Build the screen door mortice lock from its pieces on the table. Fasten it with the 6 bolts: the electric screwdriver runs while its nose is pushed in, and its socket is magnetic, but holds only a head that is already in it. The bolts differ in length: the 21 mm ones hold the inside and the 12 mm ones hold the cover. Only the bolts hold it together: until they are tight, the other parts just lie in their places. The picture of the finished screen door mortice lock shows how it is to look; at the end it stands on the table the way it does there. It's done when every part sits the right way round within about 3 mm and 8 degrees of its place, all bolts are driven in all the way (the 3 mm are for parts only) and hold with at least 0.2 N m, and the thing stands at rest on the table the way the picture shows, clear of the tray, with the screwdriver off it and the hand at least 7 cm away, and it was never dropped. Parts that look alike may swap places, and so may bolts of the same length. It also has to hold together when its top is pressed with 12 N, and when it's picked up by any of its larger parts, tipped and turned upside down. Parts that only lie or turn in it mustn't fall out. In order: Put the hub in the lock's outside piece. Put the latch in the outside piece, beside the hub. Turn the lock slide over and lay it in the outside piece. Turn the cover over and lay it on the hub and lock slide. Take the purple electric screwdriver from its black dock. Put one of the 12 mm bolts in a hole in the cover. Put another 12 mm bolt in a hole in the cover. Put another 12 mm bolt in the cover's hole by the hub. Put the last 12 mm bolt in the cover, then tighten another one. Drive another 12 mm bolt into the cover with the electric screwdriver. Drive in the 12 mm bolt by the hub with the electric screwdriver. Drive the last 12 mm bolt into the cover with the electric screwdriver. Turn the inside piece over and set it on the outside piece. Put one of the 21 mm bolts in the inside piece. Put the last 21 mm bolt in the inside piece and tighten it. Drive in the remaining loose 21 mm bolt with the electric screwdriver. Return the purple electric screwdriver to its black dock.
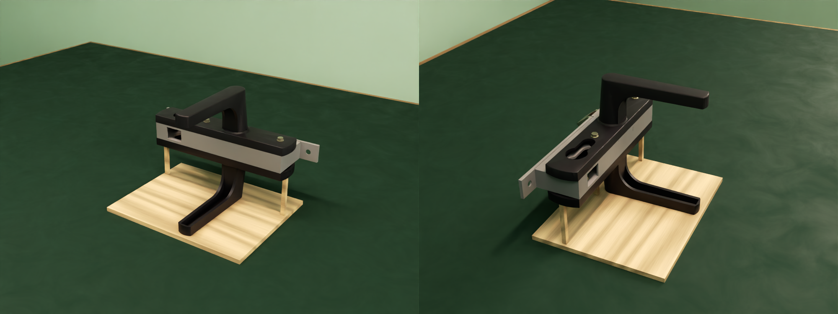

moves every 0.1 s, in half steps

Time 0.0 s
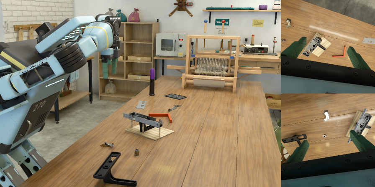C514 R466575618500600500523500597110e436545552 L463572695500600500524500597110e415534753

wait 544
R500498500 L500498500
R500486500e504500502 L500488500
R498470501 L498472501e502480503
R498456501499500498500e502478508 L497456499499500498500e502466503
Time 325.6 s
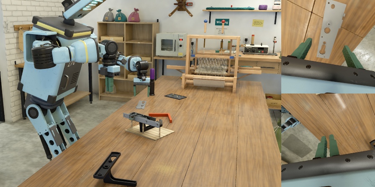C514 R463599641501600500572500431009e395552606 L504648801500600500400500509076e454589860

L500532500
L499540498
L499546498
L500546500
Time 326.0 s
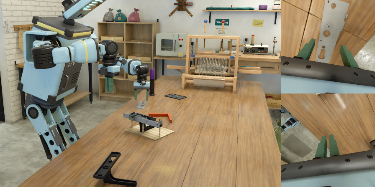C514 R463599641501600500572500431009e395552606 L504656801499600500400499509068e453592858

L500538500
L500526500
L500516500
L500510500
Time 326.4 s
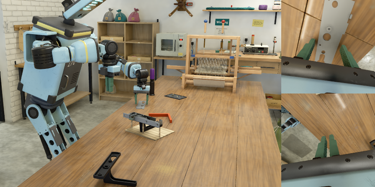C514 R463599641501600500572500431009e395552606 L504662801499600500400499509068e453594857

hold
hold
hold
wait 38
L500500500500502500500
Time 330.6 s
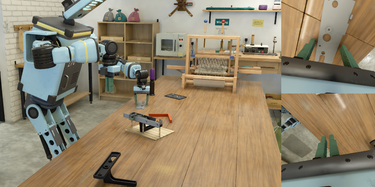C514 R463599641501600500572500431009e395552606 L504662801500600500400500509068e453594857

hold
L502502499
L502504499
L500506500
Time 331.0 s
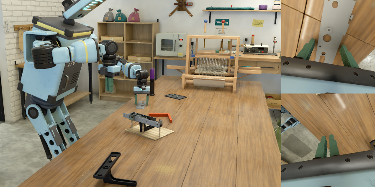C514 R463599641501600500572500431009e395552606 L504663801500600500401500510068e453594857

L498508501
L500500500
hold
L500500500
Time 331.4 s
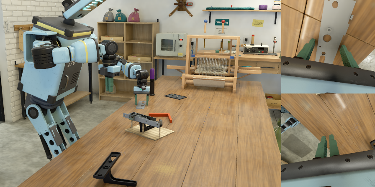C514 R463599641500600500572500431009e395552606 L504663801500600500401500510068e453594857

hold
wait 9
L497500499499500498460
L497500499499500498460
L500500500500500500460
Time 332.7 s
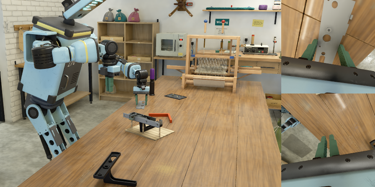C514 R463599641501600500572500431009e395552606 L504663801500600500401500510055e452594857

L500500500499500503460
L500500500500500500490
L500500500500500500490
L500500500500500500490
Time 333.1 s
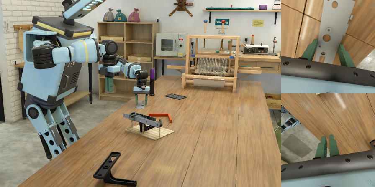C514 R463599641501600500572500431009e395552606 L504663801500600500401500510055e452594857

hold
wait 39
R501500502502500499540
R506500515509498499540 L502494499
R513502530516494500540 L502486499
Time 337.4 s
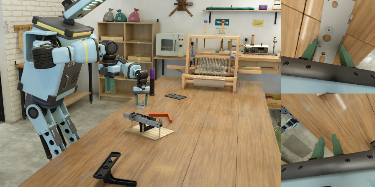C514 R464599642501600503573501431028e395553606 L504663801500600500401500510055e452594857

R524504551528488497540 L501470495497500499500
R533504571541484494540 L500456488493498500500
R541502592550482491537 L498442473485498502500
R546502605558480488500 L496438458474496504500
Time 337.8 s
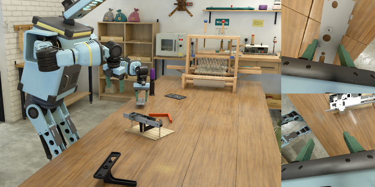C514 R471600657503595530580516442086e400556607 L504654798500600494400500509055e453592859

R548502609562478486500 L492436435463496504500
R550500607562480484500e536544521 L488436417454494504500
R548496609563482481500 L488438405446494504500
R548494609565484480500 L489440399440492505500
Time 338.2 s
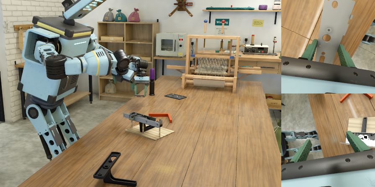C514 R481600680504571570590528466094e408566612 L501641781498593462400500505055e452592860

R549494606564486478500 L490442397439492506500
R549494601563488476500 L490444397440494508500
R543494591556492476500 L489444395438494509500
R535496575547494481500 L487446396436494510500
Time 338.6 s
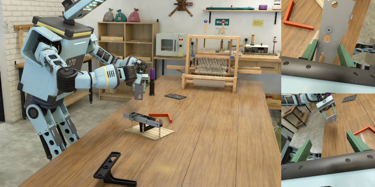C514 R491599702505533594596523487094e416583623 L499628759496567426400495501055e449599856

R524496551534496487500 L487448396435496508500
R513498534521498492500 L488450398436496510500
R506498518511500496500 L489454399436496510500
R502500508505500497500 L488458402439496511500
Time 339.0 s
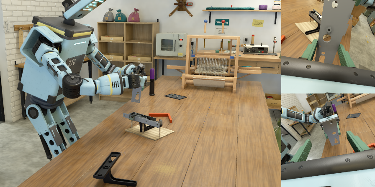C514 R495598710505515599598518493094e420591630 L496618737494525403401488503055e444613843

R501500502 L488466414445498509500
L490474432454500509500
L493484453466500506500
L496490470479500503500
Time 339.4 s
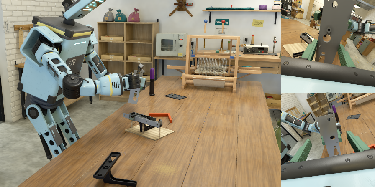C514 R495598710505514599598517493094e420591631 L494612722495490401402483507055e438624825

L497496483489500502500
L498498492496500500500
L498498497
hold
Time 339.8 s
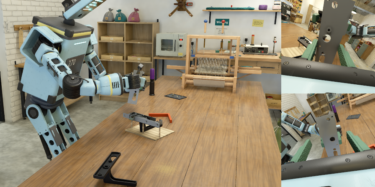C514 R495598710505515599598517493094e420591631 L494611719495485401402483508055e436625822

hold
hold
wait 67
R499500503500500500476
R501502509
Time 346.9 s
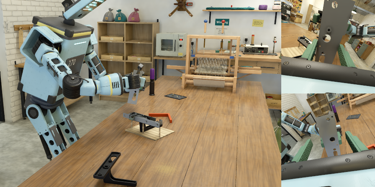C514 R495598711505515599598517493082e420591631 L494611719495485401402483508055e437625822

R500502516
R500504523500502500500
R500504528e506498506
R501504532
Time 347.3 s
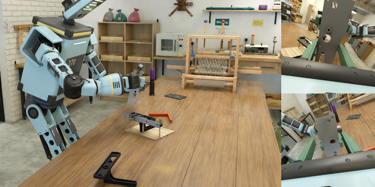C514 R495599716506515599598517492070e421591632 L494611719495485401402483508055e437625822

R502502531
R502506527
R501502521
R498500513 L500498500
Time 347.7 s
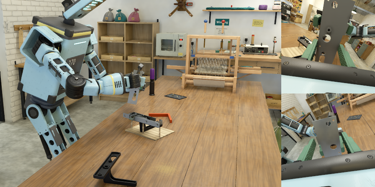C514 R496599721506514599598517492070e422592634 L494611719495485401402483508055e436625822

R499500505
hold
hold
hold
R500500500
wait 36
R500500500500500500460
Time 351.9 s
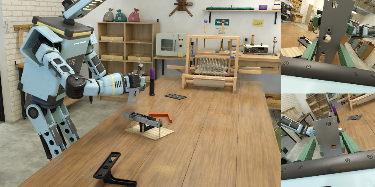C514 R496599722506515599598517492070e423592634 L494611719495485401402483508055e437625822

R500500500500500500460
R500500500500500500460
R500500500500500500490
R500500500500500500490
R500500500500500500490
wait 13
L500500500498500501514
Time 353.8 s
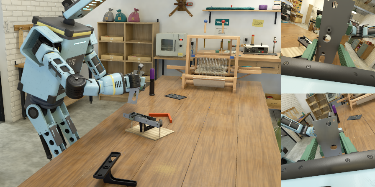C514 R496599722506515599598517492059e423592634 L494611719495485401402483508055e437625822

L500500500498500501512
hold
hold
hold
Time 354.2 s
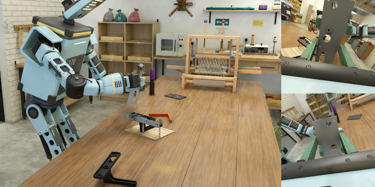C514 R496600722506515599598517492059e423592634 L494611719495485401402482508065e436625821

hold
hold
hold
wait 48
L500500504
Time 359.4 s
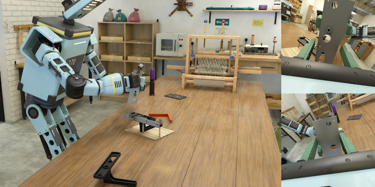C514 R496600722506515599598517492059e423592634 L494611719495484401402482508067e436625821

L500502512
L501502525502500499500
L502504538502498499500
R501496497496500498500 L508504556507496500500
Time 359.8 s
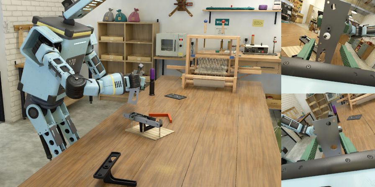C514 R496600721506515599598517492059e423592634 L494612726496486401402482507067e435625825

R503492489489498493500 L516502574514490501500
R506488478477496486500 L528494586524482502500
R508488467467492480500 L535490591535476505500
R511490456458488472500 L545482594544470504500e520424616
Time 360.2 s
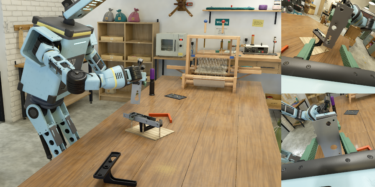C514 R497597716504533594600504494059e424585631 L501611744510508401403481488067e435618844

R514498445448484468500 L550478596553466503500
R515508440446480467500 L553474597556464504500e535386602
R516516437444476468500 L555470600556462504500
R513530436444472473500 L553474601557460506500
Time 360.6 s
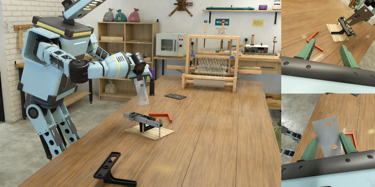C514 R500600703503567574597481514059e429572629 L512605765535547419410491456067e442596865

R513536436445470474500 L553474604557460506500
R515546435444468477500 L552472606556460504500
R514554433444464480500 L551470609556458504500
R514566433444462484500 L545470603551462504500
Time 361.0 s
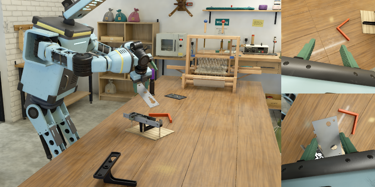C514 R503611689501591541586478546059e433564631 L523599788552574457428512432067e448582870

R515576435446462488500 L539474589546468503500
R514576441451464492500 L528480567534476503500
R511568452457468495500 L518488543523484503500
R509554464468478498500 L510494524514490503500
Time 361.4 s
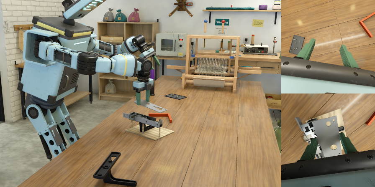C514 R506626677499600508570495571059e437564637 L529595801556581484439527426067e453577868

R506538478480486498500 L504498511508496502500
R502522487489492497500
R499510494495496499500
R501504497497498499500 L499500498500500500500
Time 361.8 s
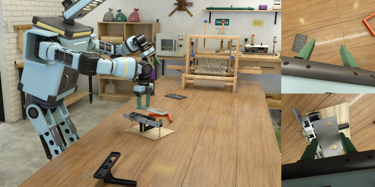C514 R506631674500600501566499575059e438565638 L529595802556582486439529426067e454577867

hold
L500502500
hold
hold
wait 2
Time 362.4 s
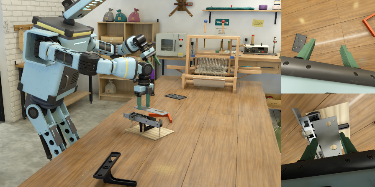C514 R506631674500600501566499575059e439565639 L529595802556582486439529426067e454577867

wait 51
R497500499
R490502494
R482504490501500497500
R474508483502500496500
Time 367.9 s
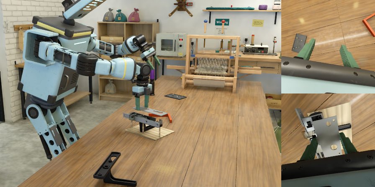C514 R504632673501600501566498575059e437565636 L529595802556582486439528426067e454577867

R470514481504500495500
R470516481505500497500e471502466
R476514484503500498500
R484508489
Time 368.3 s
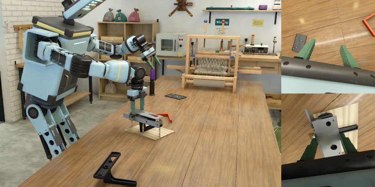C514 R498635669503600504566495575059e431566629 L529595802556582486439529426067e454577867

R492506495
R499502498
hold
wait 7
R500500500
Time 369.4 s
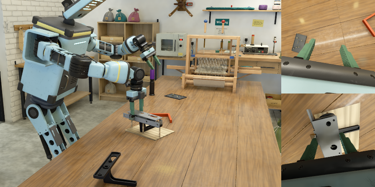C514 R497636669503600504566495575059e430567629 L529595802556582486439529426067e454577867

R500502500
R500506500
R500506500
R500506500
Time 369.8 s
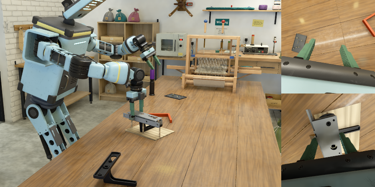C514 R497637669503600504566495575059e430567629 L529595802556582486439528426067e454577867

R500506500
R499506498
R500504500
R498504501
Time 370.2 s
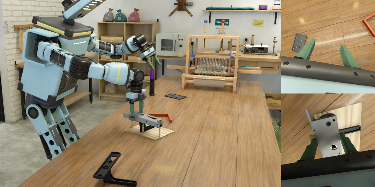C514 R497638669503600504566495575059e430568629 L529595802556582486439529426067e454577867

R500498500
hold
R500498500
hold
hold
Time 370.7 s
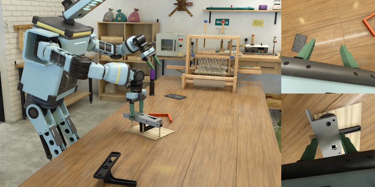C514 R497638669503600504566495575059e430568629 L529595802556582486439529426067e454577867

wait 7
R499500498502502499500
hold
R500502500
hold
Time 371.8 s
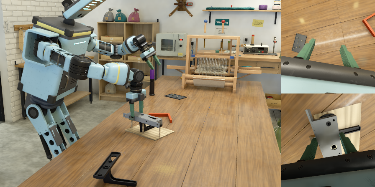C514 R497638669504600505566494575059e429568629 L529595802556582486439529426067e454577867

R503500501
hold
R501500502
hold
R498500501
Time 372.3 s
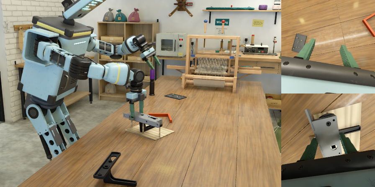C514 R498638669503600505566494575059e430568629 L529595802556582486439529426067e454577867

R497500499500500500500
R499500498
R499500498498500501500
R499500498497500502500
hold
